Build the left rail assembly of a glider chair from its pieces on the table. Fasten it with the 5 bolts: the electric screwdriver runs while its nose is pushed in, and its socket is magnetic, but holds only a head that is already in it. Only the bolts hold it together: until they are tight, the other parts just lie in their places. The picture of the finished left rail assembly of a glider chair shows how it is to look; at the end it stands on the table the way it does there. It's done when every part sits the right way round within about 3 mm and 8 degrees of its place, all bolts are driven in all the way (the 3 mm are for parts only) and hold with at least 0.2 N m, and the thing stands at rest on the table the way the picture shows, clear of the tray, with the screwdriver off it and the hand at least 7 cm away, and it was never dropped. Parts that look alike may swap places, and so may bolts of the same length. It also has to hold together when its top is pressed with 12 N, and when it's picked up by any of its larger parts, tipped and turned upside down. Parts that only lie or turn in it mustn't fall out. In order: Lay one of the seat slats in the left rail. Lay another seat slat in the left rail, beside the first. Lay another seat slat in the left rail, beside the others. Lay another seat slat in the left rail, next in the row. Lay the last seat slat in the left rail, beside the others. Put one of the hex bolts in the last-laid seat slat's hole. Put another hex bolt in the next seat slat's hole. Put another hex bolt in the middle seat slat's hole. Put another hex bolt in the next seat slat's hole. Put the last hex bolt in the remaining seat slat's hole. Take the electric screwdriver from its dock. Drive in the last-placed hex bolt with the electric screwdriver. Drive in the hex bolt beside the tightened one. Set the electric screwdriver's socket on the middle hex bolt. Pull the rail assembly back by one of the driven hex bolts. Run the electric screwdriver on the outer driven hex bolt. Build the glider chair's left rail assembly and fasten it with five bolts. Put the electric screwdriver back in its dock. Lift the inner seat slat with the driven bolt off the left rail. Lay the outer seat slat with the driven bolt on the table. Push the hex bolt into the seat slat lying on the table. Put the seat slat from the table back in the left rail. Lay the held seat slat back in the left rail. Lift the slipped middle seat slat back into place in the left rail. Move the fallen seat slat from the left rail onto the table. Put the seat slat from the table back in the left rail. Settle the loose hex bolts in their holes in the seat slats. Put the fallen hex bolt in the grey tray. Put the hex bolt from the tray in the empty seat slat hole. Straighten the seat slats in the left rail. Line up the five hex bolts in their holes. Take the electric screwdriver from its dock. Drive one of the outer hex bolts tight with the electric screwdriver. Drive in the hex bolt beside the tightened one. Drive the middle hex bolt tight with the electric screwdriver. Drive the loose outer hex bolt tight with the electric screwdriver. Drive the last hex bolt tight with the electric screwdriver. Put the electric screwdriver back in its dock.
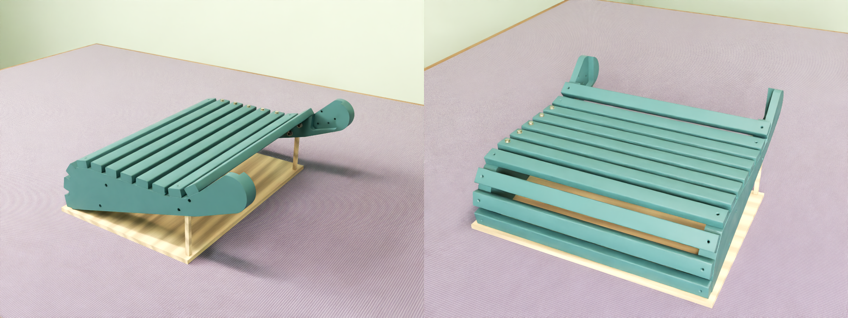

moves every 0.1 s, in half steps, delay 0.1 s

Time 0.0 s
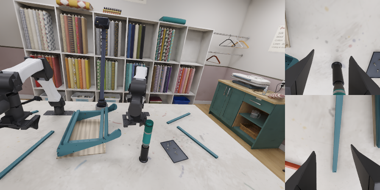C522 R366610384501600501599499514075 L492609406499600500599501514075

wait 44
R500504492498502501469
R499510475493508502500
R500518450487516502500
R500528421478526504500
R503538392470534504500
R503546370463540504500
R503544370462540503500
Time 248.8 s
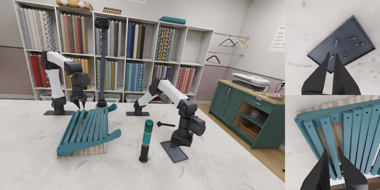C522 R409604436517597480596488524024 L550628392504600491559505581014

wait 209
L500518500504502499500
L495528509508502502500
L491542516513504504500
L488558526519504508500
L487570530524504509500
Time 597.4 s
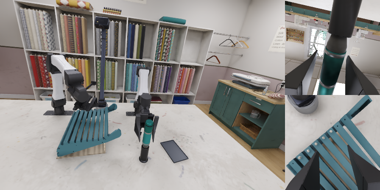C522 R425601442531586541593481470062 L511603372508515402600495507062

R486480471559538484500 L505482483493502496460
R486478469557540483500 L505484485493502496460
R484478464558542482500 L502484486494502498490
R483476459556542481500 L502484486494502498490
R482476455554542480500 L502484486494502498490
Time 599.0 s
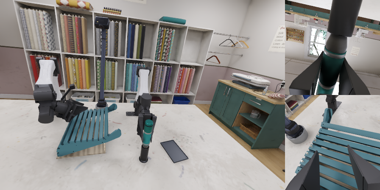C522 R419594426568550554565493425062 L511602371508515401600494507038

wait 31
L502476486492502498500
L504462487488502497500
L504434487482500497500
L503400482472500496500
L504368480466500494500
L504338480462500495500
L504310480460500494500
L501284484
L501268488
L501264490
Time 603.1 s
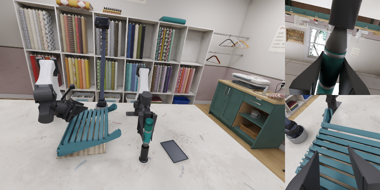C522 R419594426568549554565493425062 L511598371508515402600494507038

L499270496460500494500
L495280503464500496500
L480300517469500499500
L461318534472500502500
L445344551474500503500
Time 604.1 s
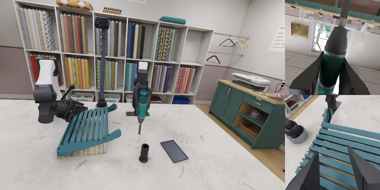C522 R419594426568549554565493425062 L500569378504511401600494504038

L395450594481510507500
L380434602476516510500
L377418608469520512500
L382408611464522516500
L388400613460522522500
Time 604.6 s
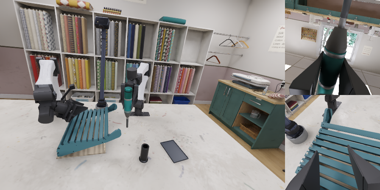C522 R419594426568549554565493425062 L481571393494515401600494493038

L392396612458524529500
L393398615461528534500
L396406619463530539500
L401410625466532544500
L404412628471534548500
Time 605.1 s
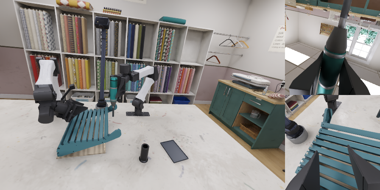C522 R419594426568549554565493425062 L459567413473506404596497473038

L409412632476536553500
L417410632481538557500
L427412629487536559500
L437420623493534558500
L448434599497526551500
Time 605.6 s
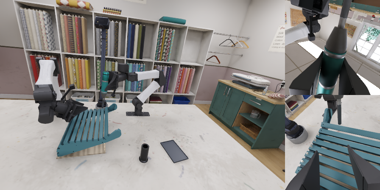C522 R419594426568549554565493425062 L440566436448498415585503448038

L457452569501516540500
L466464538502508530500
L471474514501500523500
L475478501501496519500
L480476496501496519500
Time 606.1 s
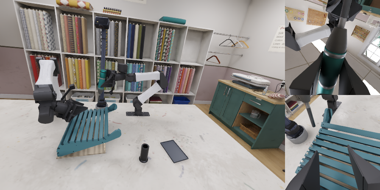C522 R419594426568549554565493425062 L431567450436496423577509436038

L484468497
L490456499499498525500
hold
hold
hold
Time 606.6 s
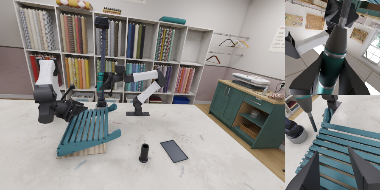C522 R419594426568549554565493425062 L429571449437500422578505437038

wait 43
L497440503498496529500
L499442504499492525500
L496444505500492523500
L493448502500492523500
L492450500498492522500
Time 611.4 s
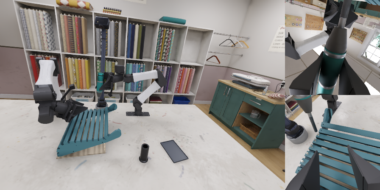C522 R419594426568549554565493424062 L429572450438501421578504438038

L492450498498494522500
L490448497498496522500
L488448497498496522500
L488452497498498520500
L488458499499498518500
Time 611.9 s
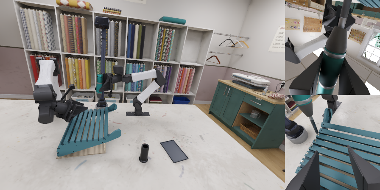C522 R419594426568549554565493424062 L428575450440503420580501440038

L488462499499498516500
L488464497500498515500
L488464497
hold
hold
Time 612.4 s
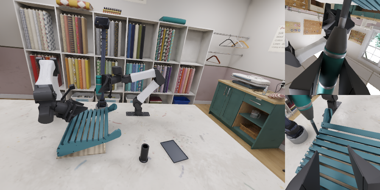C522 R419594426568549554565493424062 L427577450440506420580498440038

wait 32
L494468498498500514500
L494488498501500504500
L500526500501500488500
L508574502503502468500
L513596504504502457500
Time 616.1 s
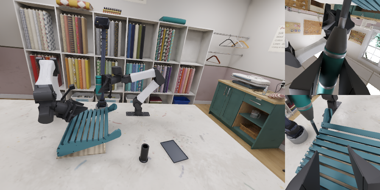C522 R419594426568549554565493424062 L427577450440506420580498440038

L516598503505502456500
L516594503
hold
hold
hold
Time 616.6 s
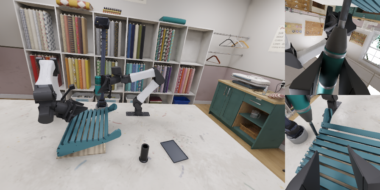C522 R419594426568549554565493424062 L426579450438508422579498438038

hold
hold
hold
hold
hold
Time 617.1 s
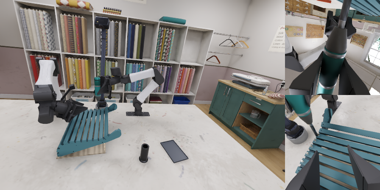C522 R419594426568549554565493424062 L425581451438510422578496437037

hold
hold
hold
hold
hold
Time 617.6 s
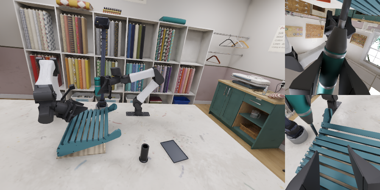C522 R419594426568549554565493424062 L426581451438510422578496438037

hold
hold
hold
hold
hold
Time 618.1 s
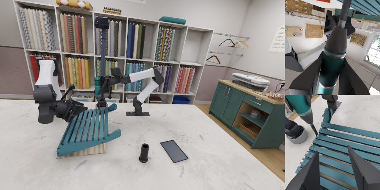C522 R419594426568549554565493424062 L426581451439510422578496438037

hold
hold
hold
hold
hold
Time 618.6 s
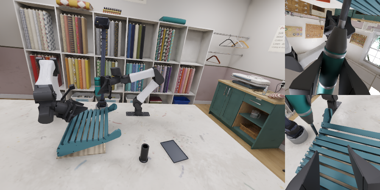C522 R419594426568549554565493424062 L426581451439510422578496438037

hold
hold
hold
hold
hold
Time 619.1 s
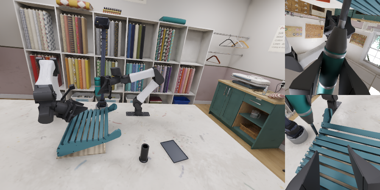C522 R419594426568549554565493424062 L426581450439510422579495438037

hold
hold
hold
hold
hold
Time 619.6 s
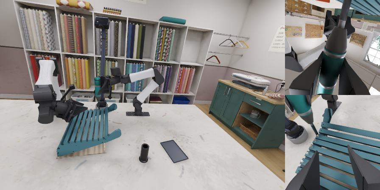C522 R419594426568549554565493424062 L426581450439510421579495438037

hold
hold
hold
hold
hold
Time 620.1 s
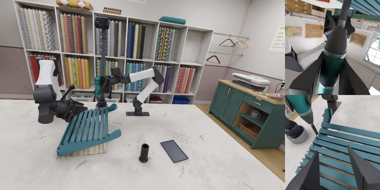C522 R419594426568549554565493424062 L426581450439510421579495438037

hold
hold
hold
hold
hold
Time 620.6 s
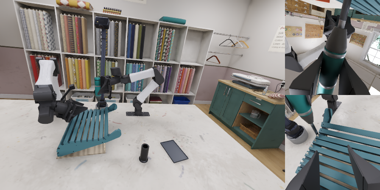C522 R419594426568549554565493424062 L426581450439510421579495438037

hold
hold
hold
hold
hold
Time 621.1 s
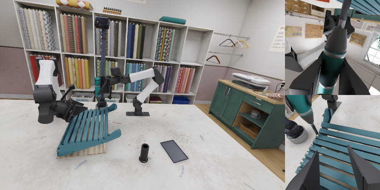C522 R419594426568549554565493424062 L426581450439510421579495439037

hold
hold
L521570498
hold
hold
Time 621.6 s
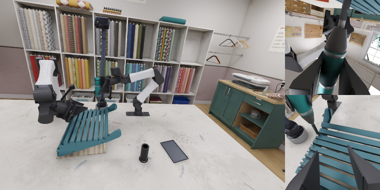C522 R419594426568549554565493424062 L426581450440510421579495439037

hold
hold
hold
hold
hold
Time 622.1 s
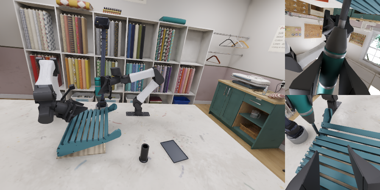C522 R419594426568549554565493424062 L426581450440510421579494439037

hold
hold
hold
hold
hold
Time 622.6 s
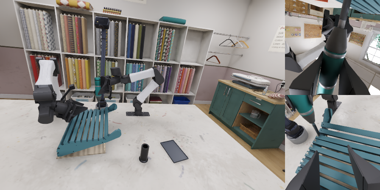C522 R419594426568549554565493424062 L426581450440510420579494440037

hold
hold
hold
hold
hold
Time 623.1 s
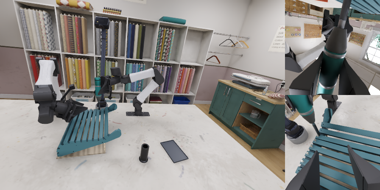C522 R419594426568549554565493424062 L427581450440510420579494440037

hold
hold
hold
hold
hold
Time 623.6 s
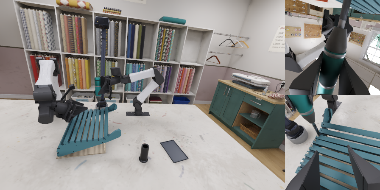C522 R419594426568549554565493424062 L427581450440510420580494440037

hold
hold
hold
hold
hold
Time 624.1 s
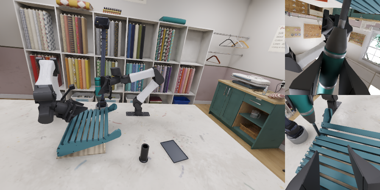C522 R419594426568549554565493424062 L427581450441510420580494440037

L514564502504502472500
L510552503504504478500
L506536502506506487500
L502516501506506495500
L501498498503506503500
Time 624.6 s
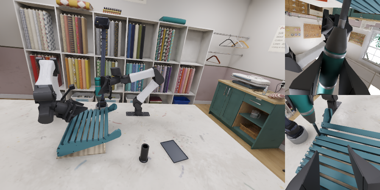C522 R419594426568549554565493424062 L427581449440510420580494440037

L499478498503504511500
L497460497501504519500
L497440495500504527500
L499428496499502531500
hold
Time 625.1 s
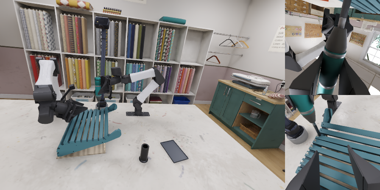C522 R419594426568549554565493424062 L427580449439509421579496439037

L499428498
hold
L497430497497500530500
hold
hold
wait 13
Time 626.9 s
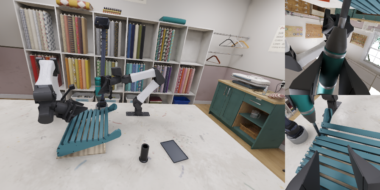C522 R419595426568549554565493424062 L427580448438509422578496438037

hold
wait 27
L495430496498500529500
L495430496498502529500
L495428496
L495426496497504530500
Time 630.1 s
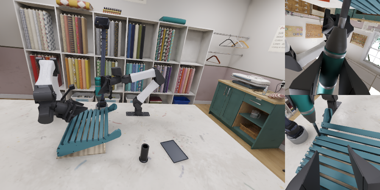C522 R419595426568549554565493424062 L427580448438509422578496438037

L496422499
L496420499497504532500
L498418499496504534500
L498416499496504534500
L498416499
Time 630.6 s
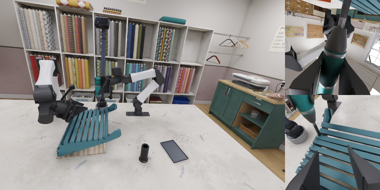C522 R419595426568549554565493424062 L427579448437509423577497436037

hold
hold
hold
hold
hold
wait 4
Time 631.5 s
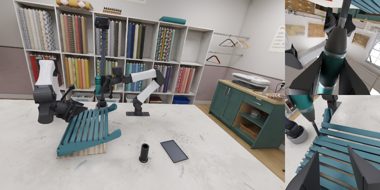C522 R419595426568549554565493424062 L427578449436508424576498435037

hold
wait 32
L497428497
L497430497496502528500
hold
L497426497
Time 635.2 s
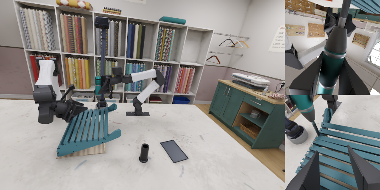C522 R419595426568549554565494424062 L427578449436508424576498435037

L499424498495502530500
L499422498
L501420498495502532500
L501418498
L501420498495502532500
hold
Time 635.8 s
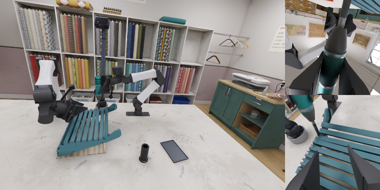C522 R419595426568549554565494424062 L427578448435508425575498434037

L499424498
hold
hold
hold
hold
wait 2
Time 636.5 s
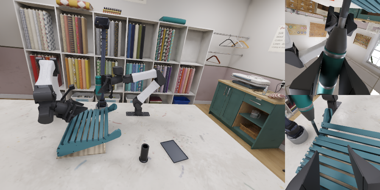C522 R419595426568549554565494424062 L427577449434508425575499434037

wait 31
L499430498496500528500
L497460497497500516500
L497498497500500500500
L504548499504500480500
L512594501507502462500
L516604503509502457500
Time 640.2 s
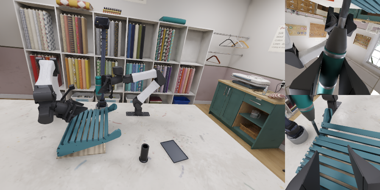C522 R419595426568549554565494424062 L427578449434508426575498433037

L518604503
hold
hold
hold
hold
